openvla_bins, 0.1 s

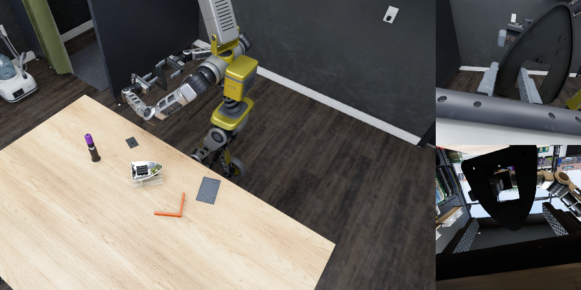R -319 -446 1993, -60 60 -54, 79 56 -25, 110. L -392 -412 1999, 59 -59 54, 79 57 -24, 35. Base. Camera 2222, 5 -64 -76

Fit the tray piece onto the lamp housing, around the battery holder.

126 130 126 128 126 126 254 127 130 126 128 127 126 67 129 128 134
